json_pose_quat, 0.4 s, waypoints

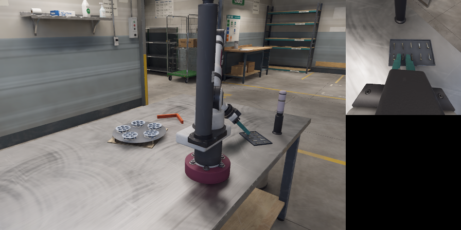R 20 -394 30, -47 -52 -71, -74 67 0, 13. Camera -425 704 510, 61 -72 -33, -77 -64 -1
{"arm": {"position": [0.020, -0.394, 0.030], "rotation": [0.347, 0.373, -0.846, 0.156], "gripper": 0.013}}

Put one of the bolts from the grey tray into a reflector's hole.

{"arm": {"position": [0.019, -0.395, 0.019], "rotation": [0.349, 0.373, -0.845, 0.156]}}
